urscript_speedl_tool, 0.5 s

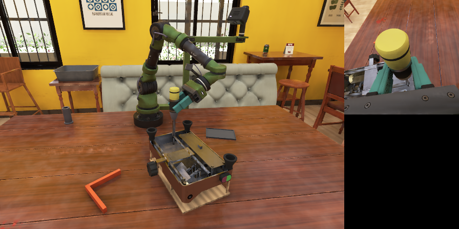R 12 300 729, -77 56 -31, -38 0 93, 38. Camera 535, 0 42 91, 100 -1 0

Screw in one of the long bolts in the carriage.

speedl(in_tool([0.032, -0.015, -0.016, 0.00, 0.00, -0.01]), a=5)
rq_move(254)
